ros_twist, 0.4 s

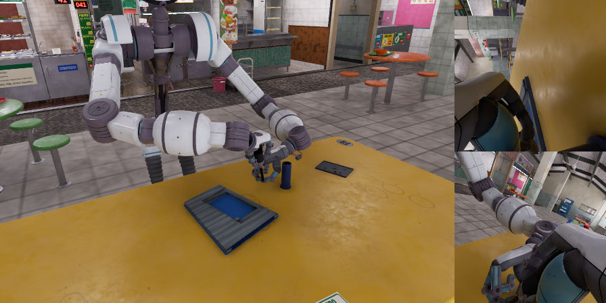R 607 192 937, -28 27 -92, -30 89 35, 24, tips 21 30 153, 35 72 154, 8 77 153. L 579 230 808, 59 -59 -55, 71 71 0, 0, tips 25 -50 133, 28 -66 135, 9 -56 80. Base. Camera 1529 -368 1458, -83 38 -42, 43 90 -3

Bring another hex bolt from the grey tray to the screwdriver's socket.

right_twist: {linear: {x: 0.001, y: 0.001, z: 0.000}, angular: {x: -0.16, y: 0.21, z: -0.63}}
right_gripper: {position: 0.009}
right_thumb: {thumb_x: 0.000, thumb_y: 0.000, thumb_z: 0.000}
right_index: {index_x: 0.000, index_y: 0.000, index_z: 0.000}
right_middle: {middle_x: 0.000, middle_y: 0.000, middle_z: 0.000}
left_twist: {linear: {x: 0.000, y: 0.000, z: 0.000}, angular: {x: 0.00, y: 0.00, z: 0.00}}
left_gripper: {position: 0.000}
left_thumb: {thumb_x: 0.000, thumb_y: 0.000, thumb_z: 0.000}
left_index: {index_x: 0.000, index_y: 0.000, index_z: 0.000}
left_middle: {middle_x: 0.000, middle_y: 0.000, middle_z: 0.000}
cmd_vel: {linear: {x: 0.000, y: 0.000}, angular: {z: 0.000}}
